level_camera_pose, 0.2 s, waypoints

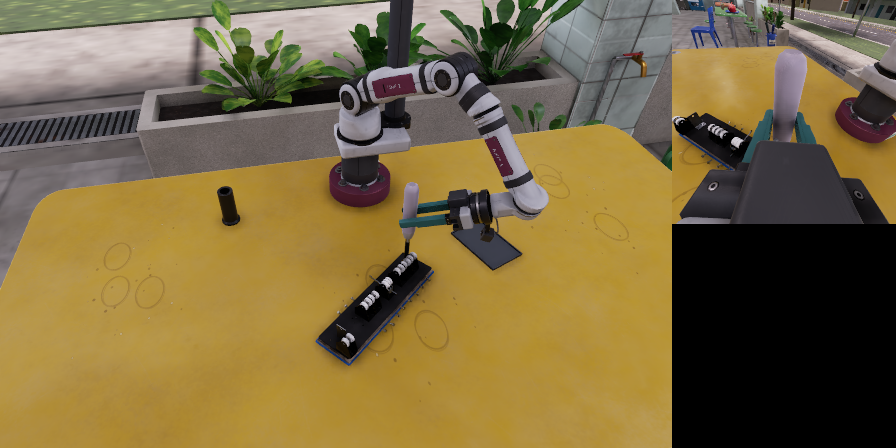R 136 695 770, -91 36 23, 25 1 97, 30. Camera 860, -2 68 73, 100 2 0
R534674442409536523525501597030

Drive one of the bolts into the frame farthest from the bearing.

R534674443409535523525501597000
